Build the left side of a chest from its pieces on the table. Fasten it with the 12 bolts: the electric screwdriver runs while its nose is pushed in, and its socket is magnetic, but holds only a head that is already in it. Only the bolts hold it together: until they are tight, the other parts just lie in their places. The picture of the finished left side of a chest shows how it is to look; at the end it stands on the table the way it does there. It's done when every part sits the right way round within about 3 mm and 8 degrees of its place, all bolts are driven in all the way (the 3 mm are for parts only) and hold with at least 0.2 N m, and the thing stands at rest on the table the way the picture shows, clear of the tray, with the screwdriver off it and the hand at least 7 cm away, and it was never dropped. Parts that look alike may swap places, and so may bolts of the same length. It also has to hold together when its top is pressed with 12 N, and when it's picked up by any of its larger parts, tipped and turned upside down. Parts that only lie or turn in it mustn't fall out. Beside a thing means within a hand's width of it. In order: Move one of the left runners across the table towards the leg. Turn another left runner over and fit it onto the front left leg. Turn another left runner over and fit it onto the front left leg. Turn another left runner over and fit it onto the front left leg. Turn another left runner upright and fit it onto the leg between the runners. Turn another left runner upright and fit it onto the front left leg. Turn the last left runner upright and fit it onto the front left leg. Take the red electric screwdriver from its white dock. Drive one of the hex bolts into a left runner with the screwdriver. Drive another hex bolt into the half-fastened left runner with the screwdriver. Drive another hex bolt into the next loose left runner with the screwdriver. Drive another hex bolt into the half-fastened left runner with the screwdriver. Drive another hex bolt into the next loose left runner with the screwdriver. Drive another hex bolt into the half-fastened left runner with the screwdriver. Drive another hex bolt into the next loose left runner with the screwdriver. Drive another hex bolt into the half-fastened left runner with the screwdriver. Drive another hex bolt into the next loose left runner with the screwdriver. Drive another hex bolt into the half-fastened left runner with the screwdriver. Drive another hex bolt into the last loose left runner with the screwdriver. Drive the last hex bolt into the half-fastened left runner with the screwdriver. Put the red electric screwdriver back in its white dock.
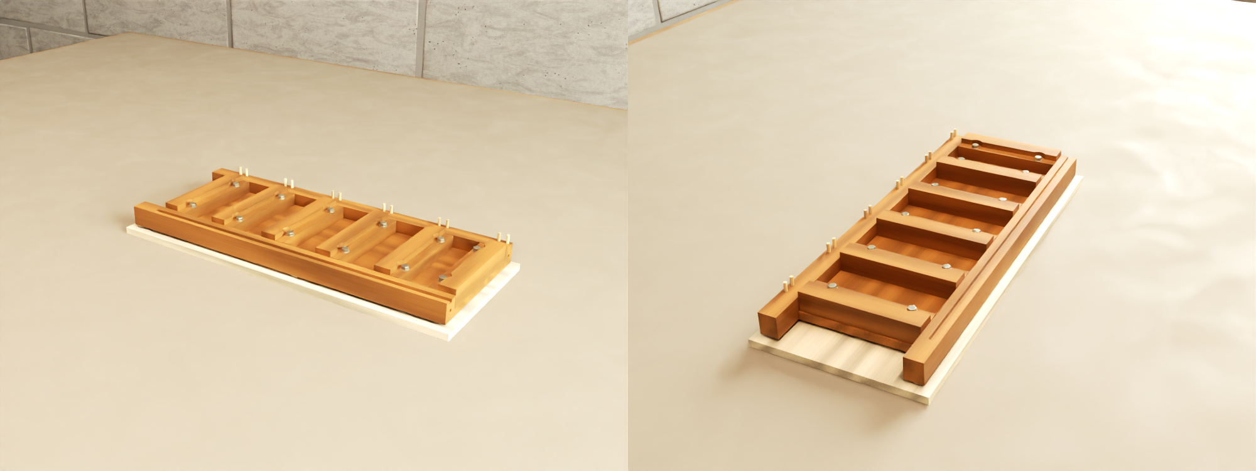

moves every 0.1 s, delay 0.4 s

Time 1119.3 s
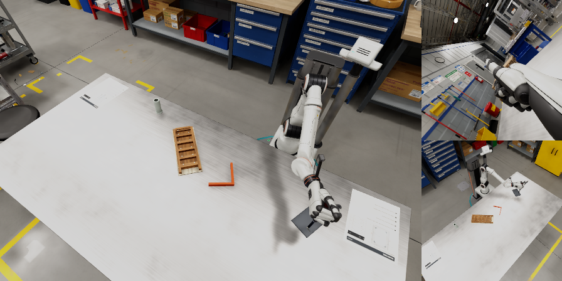C551 R632710327572493431431491428000t592636614i531554586m507551576r483552568l460554586e629682486

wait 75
R500498501
R500493501e500495500
R500485501e500487500
R500478501e500479500
R500474501e500473500
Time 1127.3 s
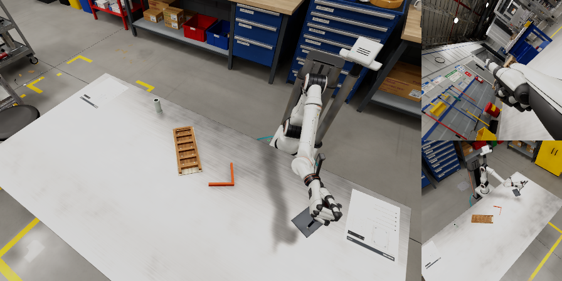C551 R632709327572493431431491428000t592636614i531554586m507551576r483552568l460554586e629682487

R500470501e500470500
R500468501e500466500
R499469502e500464499
R499472502e499463497
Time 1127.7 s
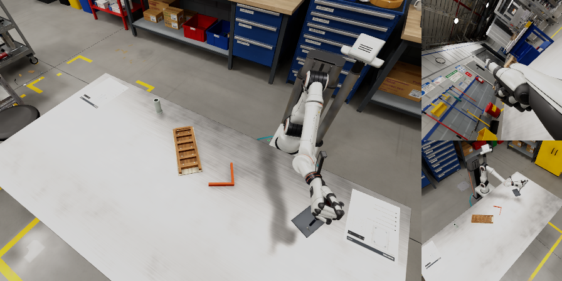C551 R632704327572493431431491428000t592636614i531554586m507551576r483552568l460554586e629676487

R500478501e499466496
R500485501e499472496
R500492502e499481496
hold
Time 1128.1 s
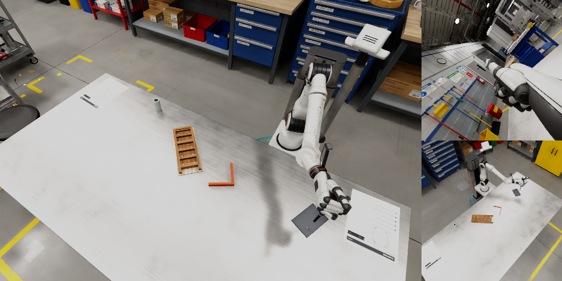C551 R632691327573493432431491428000t592636614i531554586m507551576r483552568l460554586e629666488

R500500501
hold
hold
hold
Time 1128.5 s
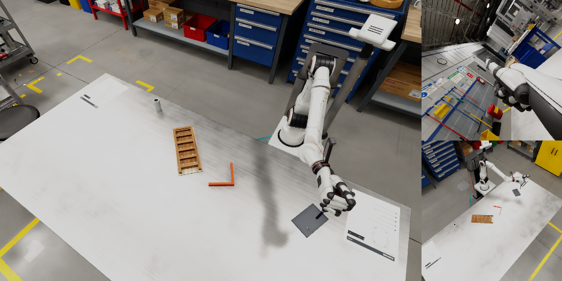C551 R632684327572493431431491428000t592636614i531554586m507551576r483552568l460554586e629657487

hold
hold
hold
hold
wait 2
